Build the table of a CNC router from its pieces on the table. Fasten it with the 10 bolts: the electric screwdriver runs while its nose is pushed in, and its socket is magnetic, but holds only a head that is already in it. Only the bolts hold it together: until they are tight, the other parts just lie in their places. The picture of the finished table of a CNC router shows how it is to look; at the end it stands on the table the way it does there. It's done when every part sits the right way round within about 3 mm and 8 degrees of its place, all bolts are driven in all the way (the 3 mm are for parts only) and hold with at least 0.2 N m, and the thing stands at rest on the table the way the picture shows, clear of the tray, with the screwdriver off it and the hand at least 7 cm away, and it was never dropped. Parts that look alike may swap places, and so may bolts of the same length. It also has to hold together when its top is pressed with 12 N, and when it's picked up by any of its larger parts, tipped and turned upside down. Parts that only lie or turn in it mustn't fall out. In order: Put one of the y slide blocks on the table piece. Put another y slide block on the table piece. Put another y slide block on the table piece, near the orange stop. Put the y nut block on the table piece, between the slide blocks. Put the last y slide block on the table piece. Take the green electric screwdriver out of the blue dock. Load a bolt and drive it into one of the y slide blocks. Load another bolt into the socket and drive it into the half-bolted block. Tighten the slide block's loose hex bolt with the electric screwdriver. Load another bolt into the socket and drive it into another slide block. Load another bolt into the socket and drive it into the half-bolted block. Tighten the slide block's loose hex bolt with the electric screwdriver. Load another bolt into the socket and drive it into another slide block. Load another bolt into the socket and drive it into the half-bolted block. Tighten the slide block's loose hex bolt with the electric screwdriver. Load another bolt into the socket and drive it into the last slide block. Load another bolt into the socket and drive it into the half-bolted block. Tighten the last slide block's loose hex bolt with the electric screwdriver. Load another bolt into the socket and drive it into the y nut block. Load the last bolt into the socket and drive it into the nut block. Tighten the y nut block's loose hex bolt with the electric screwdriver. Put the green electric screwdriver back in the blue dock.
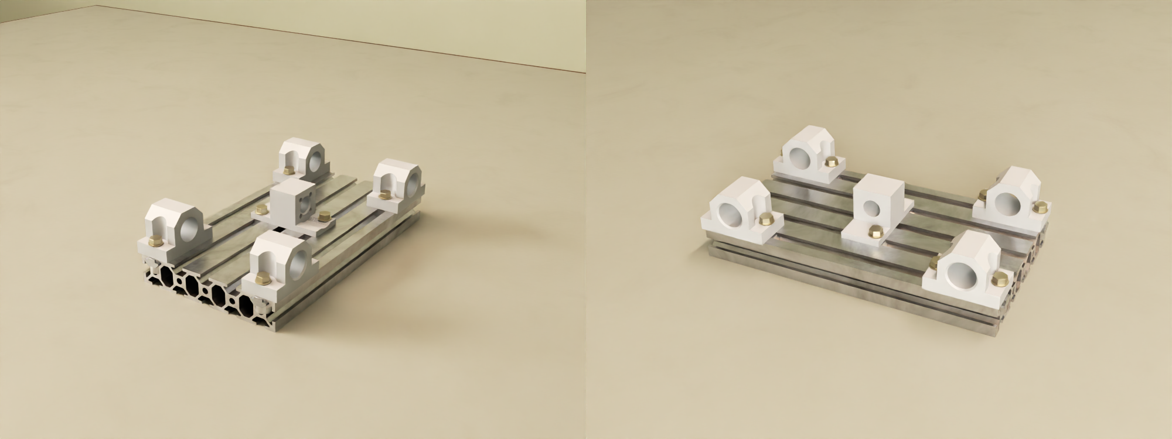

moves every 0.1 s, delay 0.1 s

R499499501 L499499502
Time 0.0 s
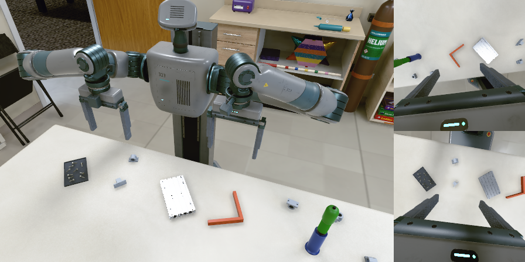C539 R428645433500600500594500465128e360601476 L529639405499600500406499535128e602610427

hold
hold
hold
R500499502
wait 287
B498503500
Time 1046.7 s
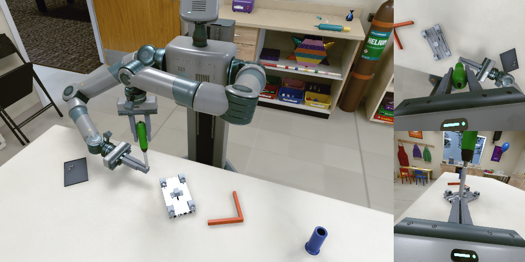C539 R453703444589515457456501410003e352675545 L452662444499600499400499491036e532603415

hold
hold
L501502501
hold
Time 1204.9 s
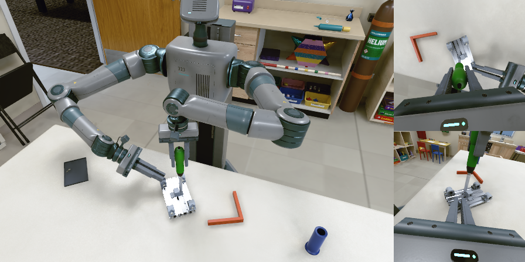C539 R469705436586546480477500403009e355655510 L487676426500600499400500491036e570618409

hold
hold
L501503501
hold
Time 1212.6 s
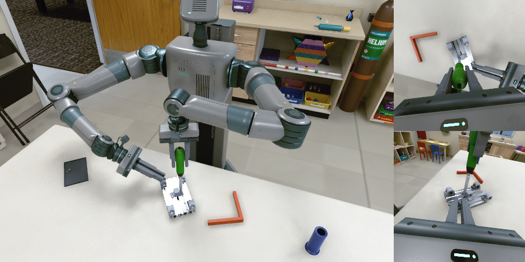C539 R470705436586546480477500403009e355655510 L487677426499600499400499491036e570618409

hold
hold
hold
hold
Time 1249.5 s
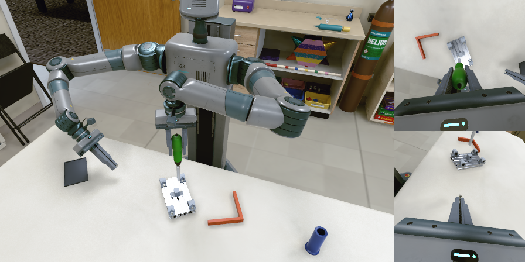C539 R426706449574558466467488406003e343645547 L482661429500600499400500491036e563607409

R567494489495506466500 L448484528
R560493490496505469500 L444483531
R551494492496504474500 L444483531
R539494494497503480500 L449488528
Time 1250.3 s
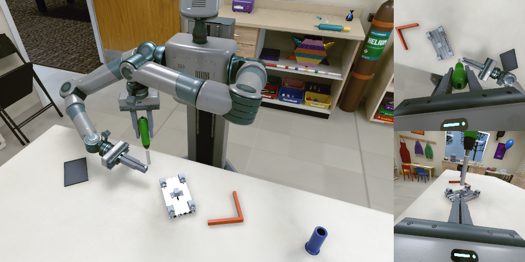C539 R452703444589517458458500409003e351670544 L453657444500600499400500491036e532602415

hold
hold
hold
hold
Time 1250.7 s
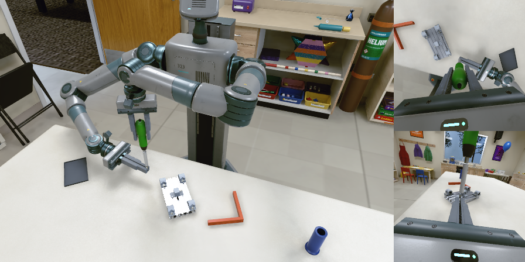C539 R453703444589516458457501410003e351670544 L452660444499600499400499491036e531603415

hold
hold
R501498500
hold
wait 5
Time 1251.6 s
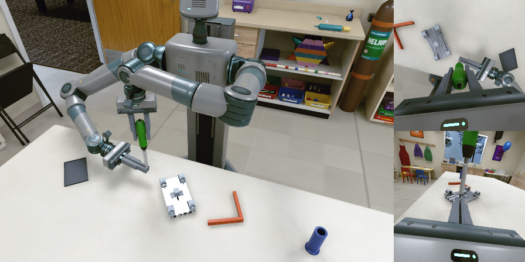C539 R453703444589516458457501410003e351670544 L452660444499600499400499491036e531603415

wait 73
L502499501
L502501501
L501504502
L501506502
L501508502
L501510502
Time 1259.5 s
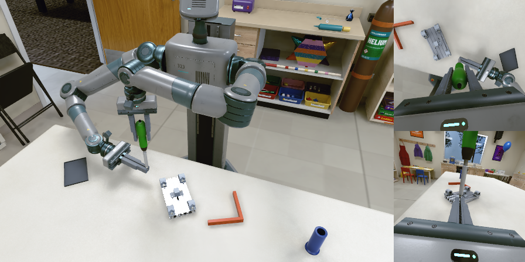C539 R453703444589516458457501410003e351670544 L452662445499600499400499491036e531604414

L501510501
hold
hold
L501503501
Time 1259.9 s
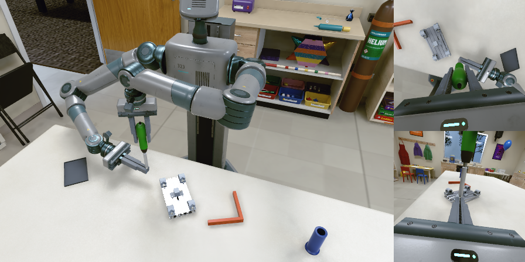C539 R452703444589517458457501410003e351670543 L452664445500600499400500491036e531605414

L501502501
hold
L501501502
L501500502
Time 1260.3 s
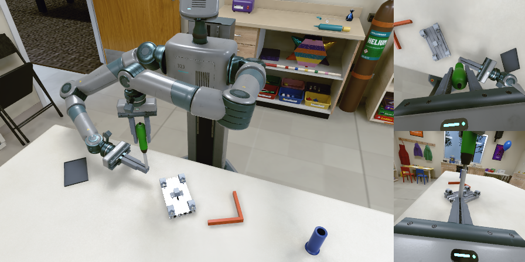C539 R453703444589517458457501410002e351670543 L451664445500600499400500491036e531605414

L501499502
L502498501
L502498501
hold
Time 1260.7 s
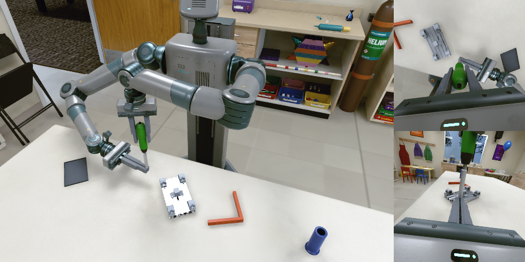C539 R453703444589516458457501410002e351670543 L452663445500600499400500491036e531605414

hold
R501499501
hold
hold
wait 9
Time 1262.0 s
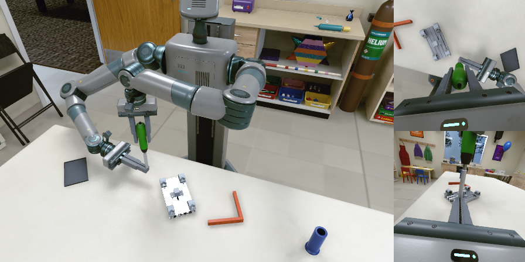C539 R453703444589516458457501410002e351670544 L452663445500600499400499491036e531605414

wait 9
L501497501
L501496501
L501495501
L501495500
R501499501 L501498501
hold
L501499501
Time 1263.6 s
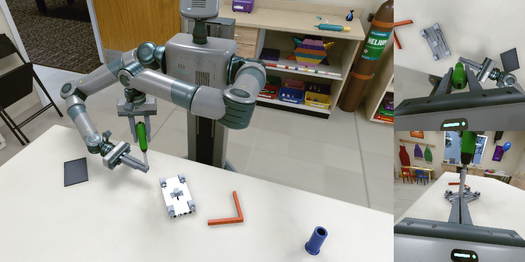C539 R453702444589516458457501410002e351670544 L451663445500600499400500491036e531605414

hold
hold
hold
hold
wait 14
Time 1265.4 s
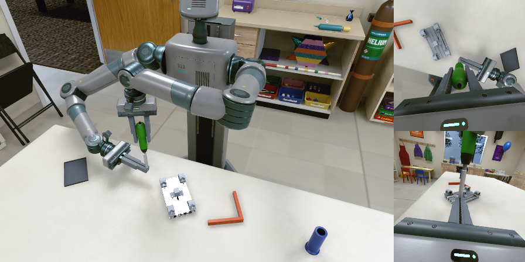C539 R453703444589516458457501410002e351670544 L451663445500600499400500491036e531605414

hold
hold
hold
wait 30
R501499500500500500515
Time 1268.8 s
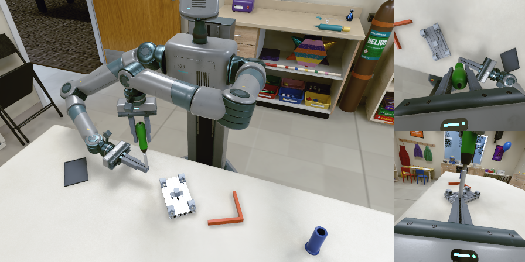C539 R453703444589516458457501410002e351670544 L451663445500600499400500491036e531605414

R501499500500500500514
hold
hold
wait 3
L502493500
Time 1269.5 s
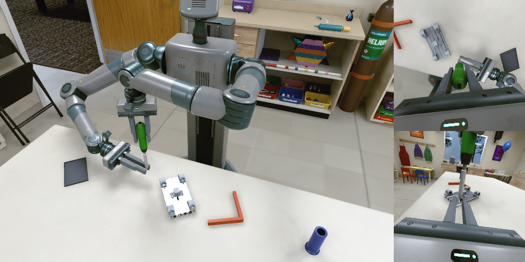C539 R452702444589516458457501410016e351670544 L451663445499600499400499491036e531605414

L502487500
L502479500
R502499501500500500493 L503474499
R504499500500499501500 L509477494
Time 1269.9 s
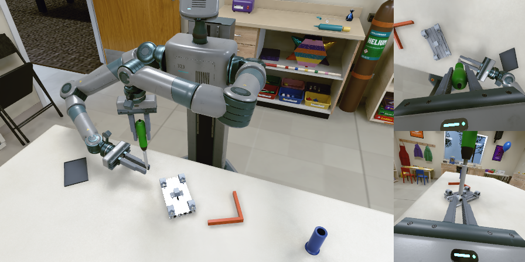C539 R453703444589516458457501410008e351670544 L452657444499600499400499491036e531602415

R507498498501498503500 L516485487
R513497495502497507500 L528497476
R520494492503495510500 L538506467
R527492489504492514500e499469452 L545512461
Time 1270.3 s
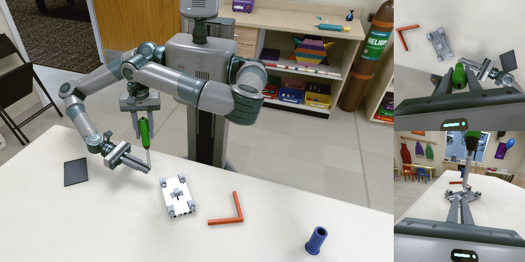C539 R457702442590523462461500408008e350666538 L460657437499600499400499491036e539602413

R532490487505490516500 L548515459
R532490486506489517500 L547516459
R530491487506489516500 L544518462
R523496489505491513500 L534521470
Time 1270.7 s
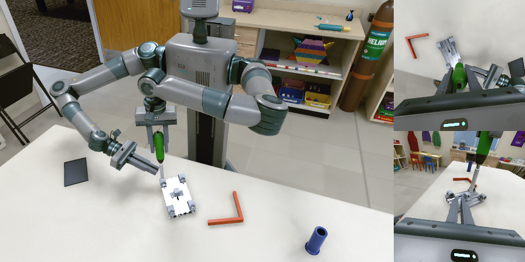C539 R466699439588538473471500404008e351654519 L473662425499600500400499491036e556608409

R517502492503493510500 L523524480
R510510495502496506500 L513524490
R505516498 L506520496
R502516500 L503514499
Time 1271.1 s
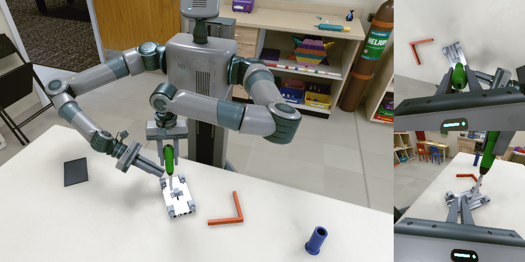C539 R470702436586546479476501403008e354650510 L479670420499600499400499491036e563614408

R501514501
R501508501500500501500
hold
R501501501
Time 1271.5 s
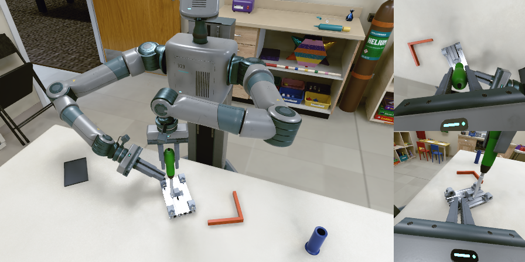C539 R470705436586547480477501403008e355651509 L479672419499600499400499491036e563615408

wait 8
R500502501
hold
hold
hold
hold
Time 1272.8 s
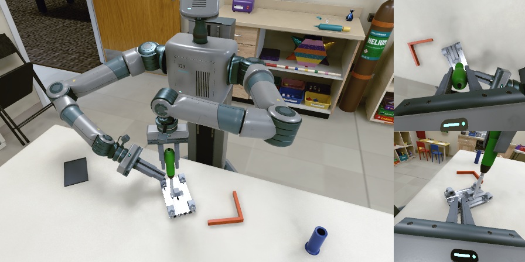C539 R470705436586546480477500403008e355652510 L479672419499600499400499491036e563615408

hold
hold
hold
R501503501e502507500
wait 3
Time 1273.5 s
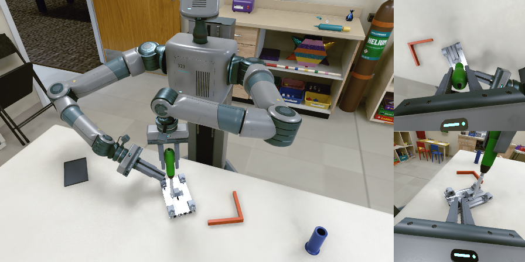C539 R470705436586546479477500403008e355653510 L479672419499600499400499491036e563615408

hold
hold
hold
hold
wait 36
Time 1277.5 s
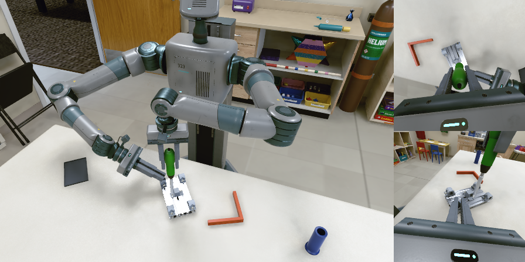C539 R470705436586546479477500403008e355653510 L479672419499600499400499491036e563615408

hold
hold
hold
hold
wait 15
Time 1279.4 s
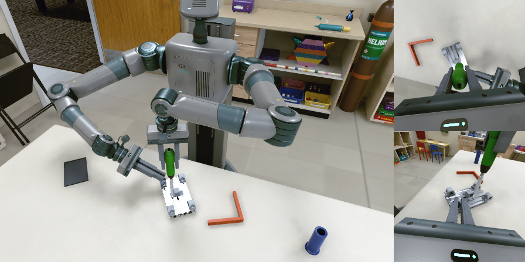C539 R470705436586546479477500403008e355653510 L479672419499600499400499491036e563615408

hold
hold
hold
hold
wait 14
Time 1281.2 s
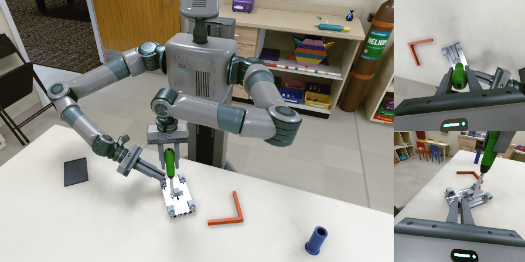C539 R470705436586546479477500403008e355653510 L479672419499600499400499491036e563615408

hold
hold
hold
hold
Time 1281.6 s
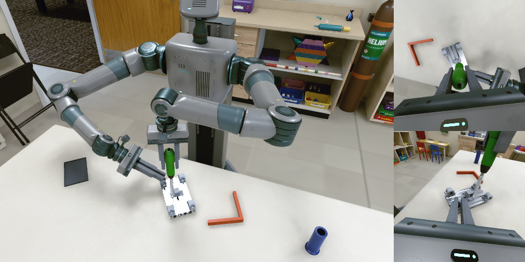C539 R470705436586546479477500403008e355653510 L479672419499600499400499491036e563615408

L500498501
L500499501
L500501501
L500502501
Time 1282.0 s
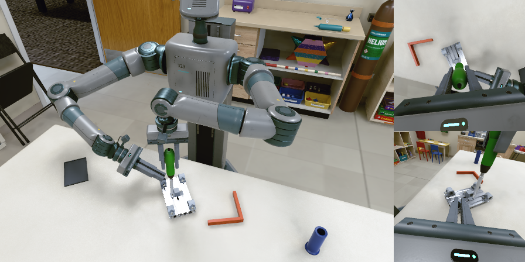C539 R470705436586546479477500403008e355653510 L479672420499600499400499491036e563615408

L501504501
L501505501
L501506501e501502500
L501505501
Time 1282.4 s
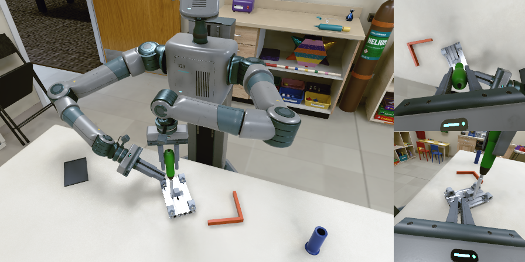C539 R470705436586546479477500403008e355653510 L479674420499600499400499491036e563617408

hold
hold
hold
hold
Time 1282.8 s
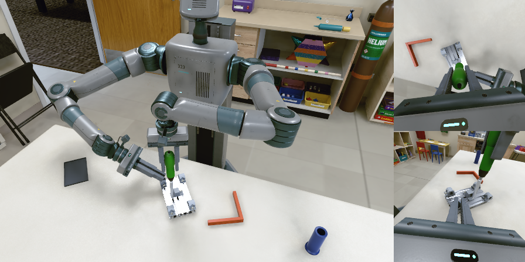C539 R470705436586546479477500403008e355654510 L479675420499600499400499491036e563616408

hold
hold
hold
hold
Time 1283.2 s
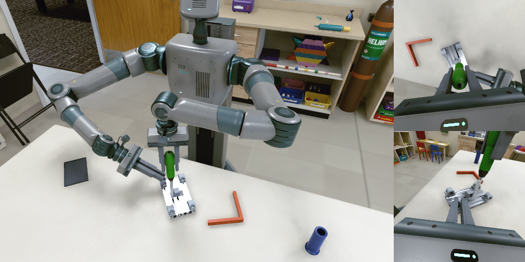C539 R470705436586546479477500403008e355654510 L479675420499600499400499491036e563616408

hold
hold
hold
hold
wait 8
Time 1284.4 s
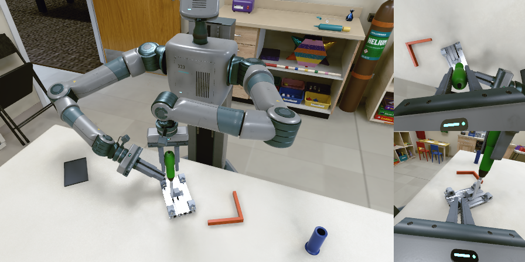C539 R470705436586546479477500403008e355653510 L479675420499600499400499491036e563616408

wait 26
L501499501
L501501501
L501502501
L501503501
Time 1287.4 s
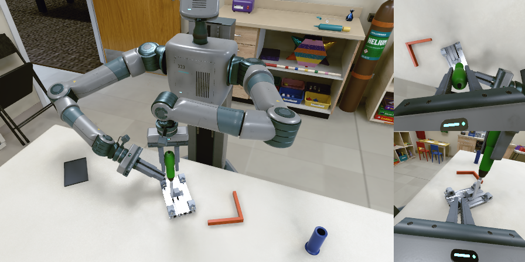C539 R470705436586546479477500403008e355653510 L479676420499600499400499491036e563617408

L501503501
L501503501
R500504501
L501503500
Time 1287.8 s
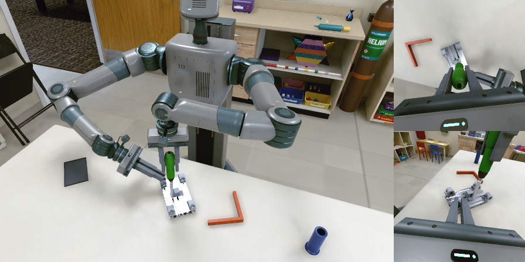C539 R470705436586546479477500403008e355654510 L479676420499600499400499491036e563617408

L501503500
L501504500
hold
hold
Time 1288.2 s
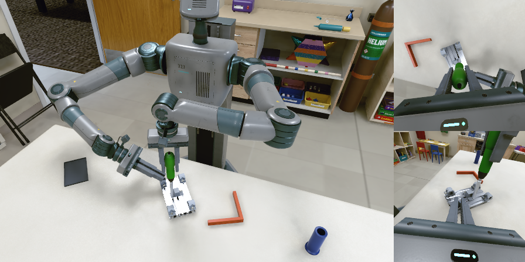C539 R470705436586546479477500403008e355654510 L479676420499600499400499491036e563617408

R501503501
L501504500
hold
hold
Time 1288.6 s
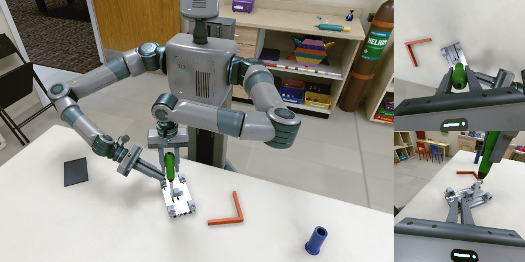C539 R470705436586546479477500403008e355654510 L479677420499600499400499491036e563618408

hold
L501503501
hold
hold
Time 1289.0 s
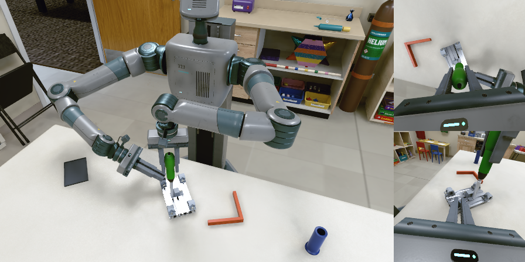C539 R470705436586546479477500403008e355654510 L479677420499600499400499491036e563618408

hold
hold
hold
hold
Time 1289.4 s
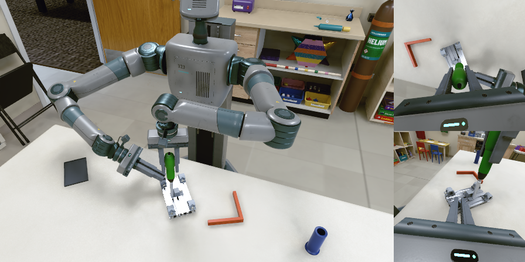C539 R470705436586546479477500403008e355654510 L479677420499600499400499491036e563618408

hold
hold
hold
hold
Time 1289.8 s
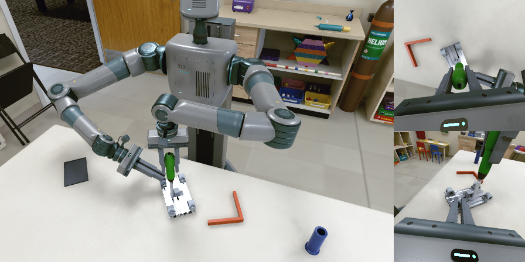C539 R470705436586546479477500403008e355654510 L479677420499600499400499491036e563618408

hold
hold
L501503501
hold
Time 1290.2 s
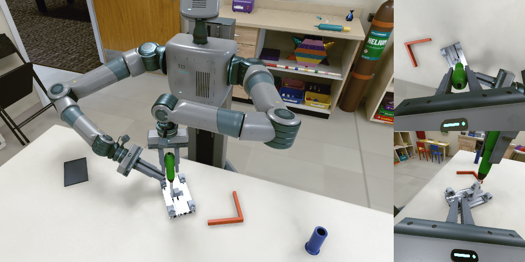C539 R470705436586546479477500403008e355654510 L479677420499600499400499491036e563618408

hold
hold
hold
hold
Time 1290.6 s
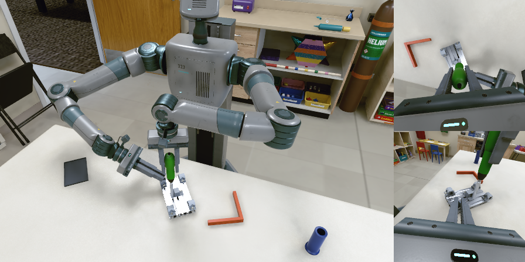C539 R470705436586546479477500403008e355654510 L479677420499600499400499491036e563618408

hold
hold
hold
L501503500
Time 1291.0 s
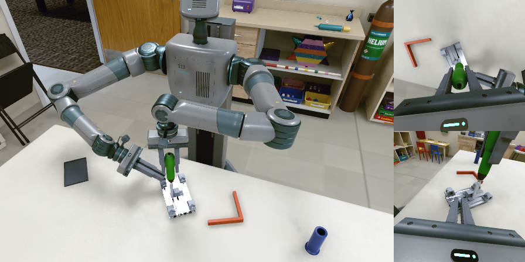C539 R470705436586546479477500403008e355654510 L479677420499600499400499491036e563618408

hold
hold
hold
hold
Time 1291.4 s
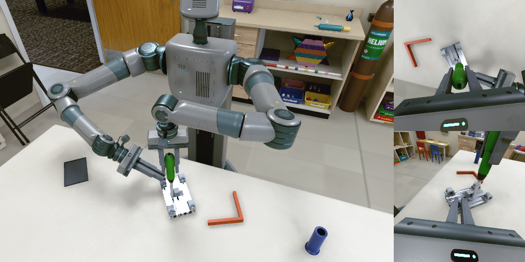C539 R470705436586546479477500403008e355654510 L479678420499600499400499491036e563618408

L501503501
hold
hold
hold
